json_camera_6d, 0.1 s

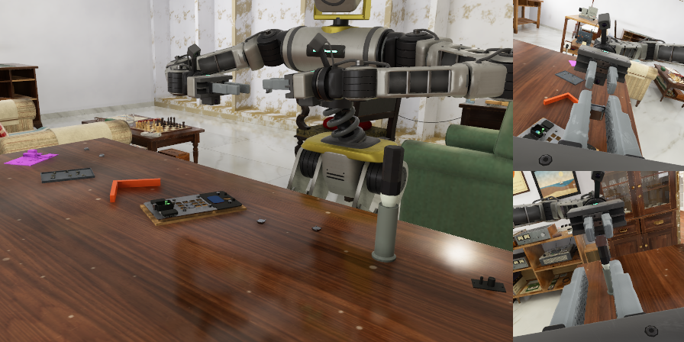R -39 -189 1115, 77 19 -61, -64 21 -74, 25. L 33 -189 1044, -78 -11 62, 62 -25 74, 16. Base. Camera 1194, 2 -96 -28
{"right": {"position": [-0.039, -0.189, 1.115], "rotation": [0.013, -0.958, -0.285, -0.643, 0.210, -0.736], "gripper": 0.025}, "left": {"position": [0.033, -0.189, 1.044], "rotation": [-0.072, -0.962, -0.262, 0.623, -0.249, 0.741], "gripper": 0.016}, "base": [0.000, 0.000, 0.000]}

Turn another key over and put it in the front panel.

{"right": {"position": [-0.039, -0.189, 1.115], "rotation": [0.011, -0.958, -0.285, -0.643, 0.211, -0.736], "gripper": 0.025}, "left": {"position": [0.013, -0.199, 1.065], "rotation": [-0.002, -0.960, -0.279, 0.638, -0.216, 0.739], "gripper": 0.012}, "base": [0.000, 0.000, 0.000]}
